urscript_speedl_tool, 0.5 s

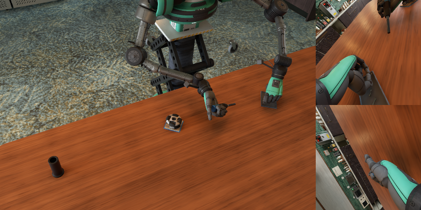R 313 910 902, 64 -41 -65, -9 80 -59, 0, tips 65 95 80, 22 46 78, 5 44 77, -11 41 74, -30 52 79. L 561 1030 1074, -8 100 2, 31 0 95, 0, tips 18 -40 106, 20 -52 108, 7 -45 63, -10 -43 56, -22 -42 51. Base. Camera 1810, 1 70 71, 100 -2 0

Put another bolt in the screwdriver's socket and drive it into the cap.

speedl(in_tool([0.000, 0.000, 0.000, 0.00, 0.00, 0.00]), a=5) # right
rq_move(255) # right
set_thumb([0.000, 0.000, 0.000]) # right
set_index([0.000, 0.000, 0.000]) # right
set_middle([0.000, 0.000, 0.000]) # right
set_ring([0.000, 0.000, 0.000]) # right
set_little([0.000, 0.000, 0.000]) # right
speedl(in_tool([0.120, -0.054, 0.007, 0.29, 0.45, -1.02]), a=5) # left
rq_move(255) # left
set_thumb([0.000, 0.000, 0.000]) # left
set_index([0.000, 0.000, 0.000]) # left
set_middle([0.000, 0.000, 0.000]) # left
set_ring([0.000, 0.000, 0.000]) # left
set_little([0.000, 0.000, 0.000]) # left
set_base([0.000, 0.000, 0.000])
